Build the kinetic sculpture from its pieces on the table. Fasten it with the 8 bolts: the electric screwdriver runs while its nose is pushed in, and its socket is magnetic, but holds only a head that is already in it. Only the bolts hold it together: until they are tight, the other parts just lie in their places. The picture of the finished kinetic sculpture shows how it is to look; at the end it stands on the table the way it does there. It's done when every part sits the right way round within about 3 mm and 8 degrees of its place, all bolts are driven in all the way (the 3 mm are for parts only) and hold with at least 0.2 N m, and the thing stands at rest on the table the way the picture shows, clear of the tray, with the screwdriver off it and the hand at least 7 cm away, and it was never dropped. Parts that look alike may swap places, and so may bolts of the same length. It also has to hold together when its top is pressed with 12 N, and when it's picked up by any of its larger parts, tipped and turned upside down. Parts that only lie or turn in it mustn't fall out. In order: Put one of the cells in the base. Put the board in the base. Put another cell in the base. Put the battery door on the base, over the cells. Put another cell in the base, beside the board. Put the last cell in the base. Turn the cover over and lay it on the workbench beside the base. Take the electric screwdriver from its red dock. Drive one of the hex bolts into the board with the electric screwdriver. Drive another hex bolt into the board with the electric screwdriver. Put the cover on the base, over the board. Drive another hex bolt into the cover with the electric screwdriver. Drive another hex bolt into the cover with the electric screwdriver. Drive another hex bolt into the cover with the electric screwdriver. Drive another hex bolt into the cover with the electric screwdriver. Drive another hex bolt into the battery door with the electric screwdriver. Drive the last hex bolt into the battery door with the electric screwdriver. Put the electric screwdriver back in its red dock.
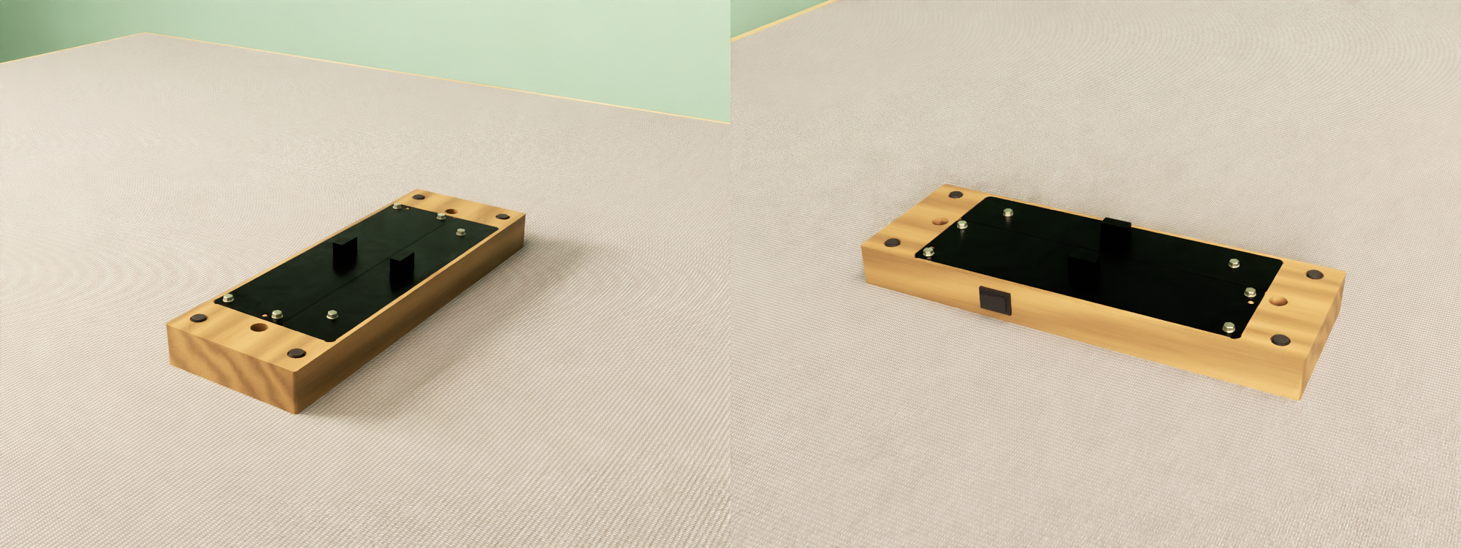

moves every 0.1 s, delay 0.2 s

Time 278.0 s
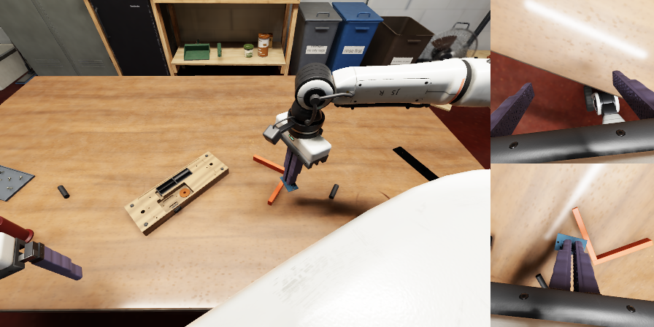C550 R524621331501600499443501582005e597544319 L401623267500600500587499549128e373543198 E470550

R448501499500465501500
R449500499500465501500
R450499498500465501500
R451500497501465501500
R451501496501464501500
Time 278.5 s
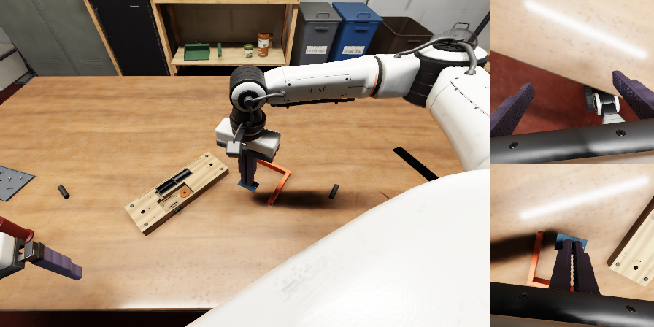C550 R496621330501600499404501529005e571546329 L401623267500600500587500549128e373543198 E470550

R449503496501464501500
R448503496500465501500
R449503496500465501500
R450502496501465501500
R450503496501465501500
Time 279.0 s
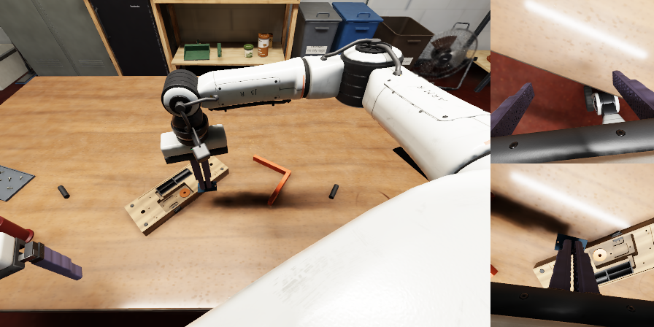C550 R468622328501600499407501463005e543548330 L401623267500600500587500549128e373543198 E470550

R454506496501468501500
R465512496501475501500
R478517497501484501500
R491517499501493501500
R498512500
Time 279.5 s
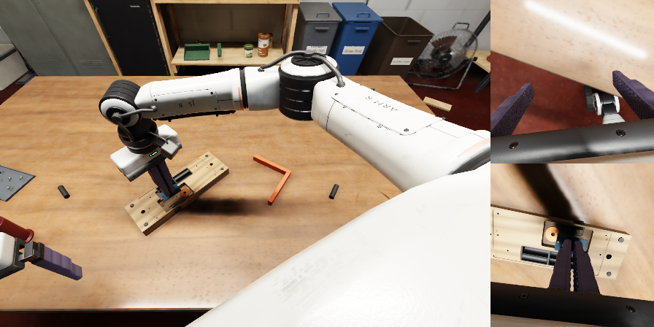C550 R447627325501600500437501422005e522550323 L401623267500600500587499549128e373543198 E470550

R501506500500500500500
hold
hold
hold
hold
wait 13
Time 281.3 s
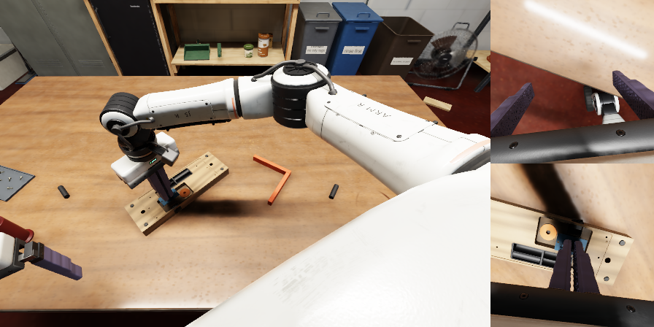C550 R447631325501600501438501421005e521551323 L401623267500600500587499549128e373543198 E470550

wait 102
R499503500
R499508500500501501500
R499511500501502501500
R499512500
R499509500
R500506500
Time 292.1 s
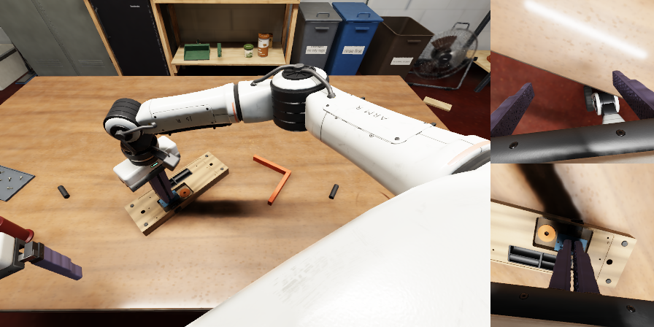C550 R446635325500600501437501422005e521554322 L401623267500600500587499549128e372543198 E470550

R500503501
R499502500
hold
R500502500
hold
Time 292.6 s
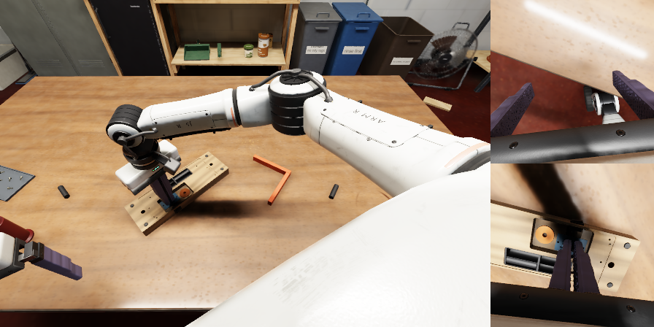C550 R446636325500600502437501422005e520554322 L401623267500600500587499549128e372543198 E470550

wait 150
R500501500
hold
R500500500500500500515
R500500500500500500505
hold
hold
hold
hold
hold
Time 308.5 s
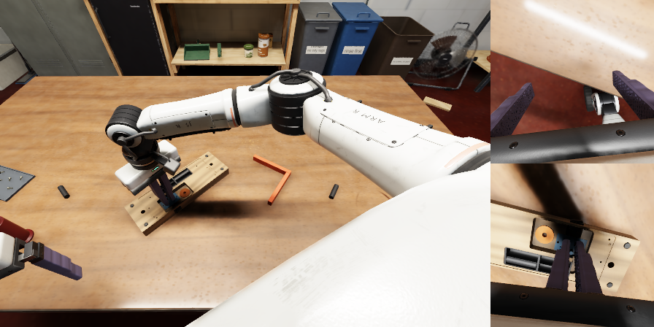C550 R446636325500600502437501422010e520554322 L401623267500600500587499549128e372543198 E470550

hold
hold
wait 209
R500498500
R499490500
R501481500500500500522
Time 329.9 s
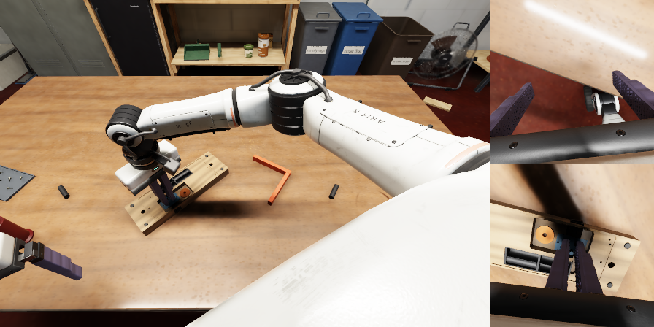C550 R446636325500600502437501422010e521554322 L401623267500600500587499549128e373543198 E470550

R508472501500503500500
R520470501499506500500
R534476504499512500500
R545486505499517500500
R553495504500518499500
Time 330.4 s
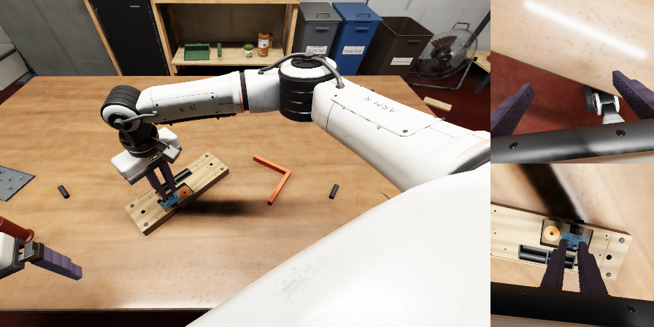C550 R452624326499600501432501427032e530548327 L401623267501600500587499549128e373543198 E470550

R556499503500518499500
R556500504499519499500
R554501505498519499500
R552501506499519499500
R552501505499519499500
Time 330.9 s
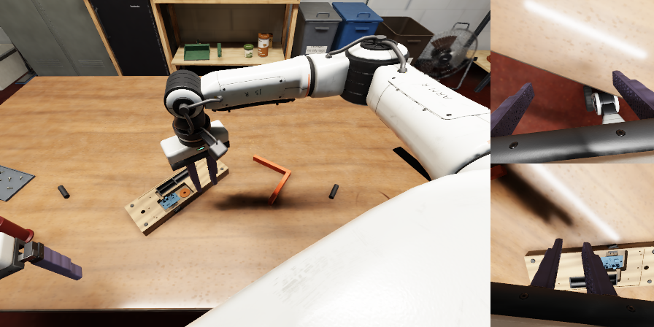C550 R480621328500600502411500454032e559546331 L401623267501600500587499549128e372543198 E470550

R552501504499518499500e549494490
R552501503499518499500
R552500504500519499500
R553501504499519499500
R554500504499518500500
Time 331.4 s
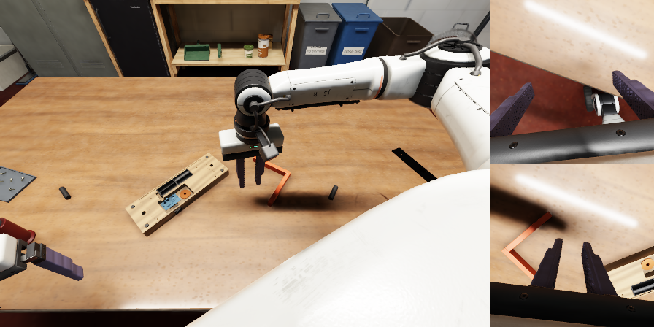C550 R508623331500600501401500487032e586546325 L401624267501600500587499549128e373544198 E470550

R554501504500518500500
R553501505500519499500
R552502506499519499500
R552503505499518499500
R551504503500518500500
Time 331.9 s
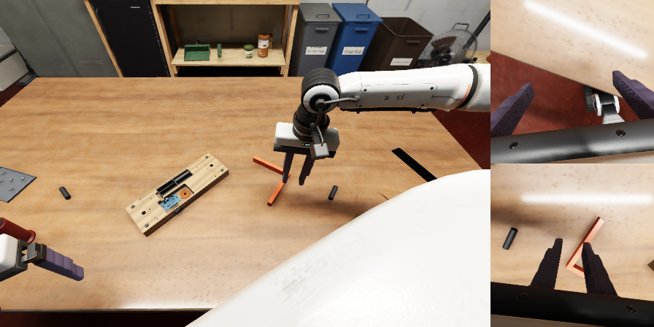C550 R538623333500600500403500523032e610542308 L401624267501600500587499549128e373544198 E470550

R549505502500517500500
R543509501500515499500e519496471
R529517501500510499500
R515521501500505500500
R506520501
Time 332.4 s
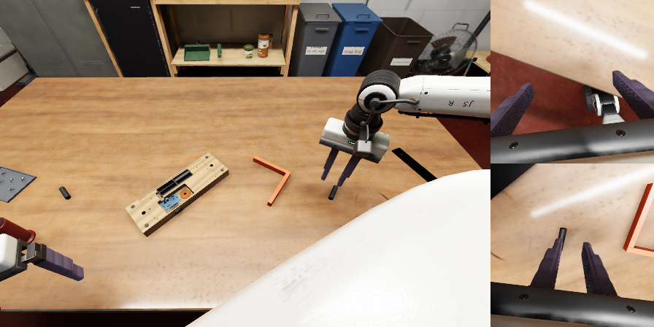C550 R563626335500600500414500551032e622538292 L401623267501600500587499549128e372544198 E470550

R501515501
R499508500
hold
R500500500
hold
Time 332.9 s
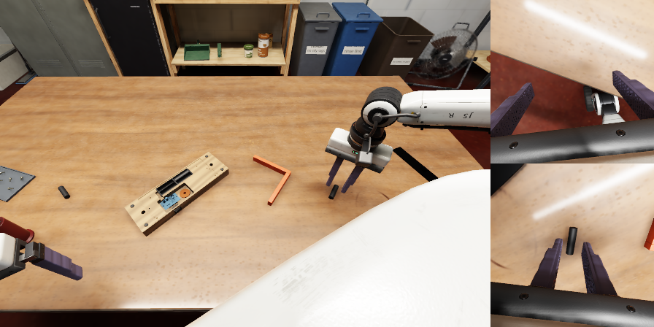C550 R565634335500600499416500554032e622539293 L401623267501600500587499549128e373543198 E470550

hold
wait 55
R500506499
R500514499
R500516499
R501513500
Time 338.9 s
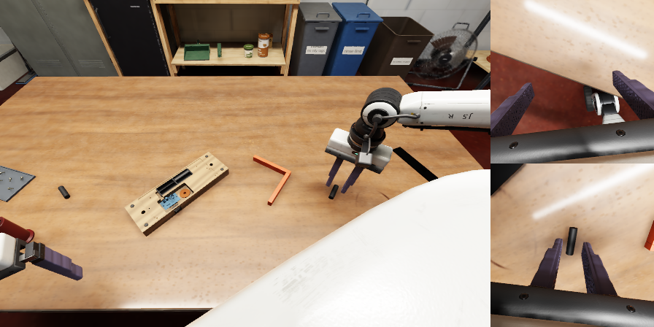C550 R565636335500600499415500553032e621539294 L401623267500600500587499549128e373543198 E470550

R501507501
R500503500
hold
R500500500500500499468
hold
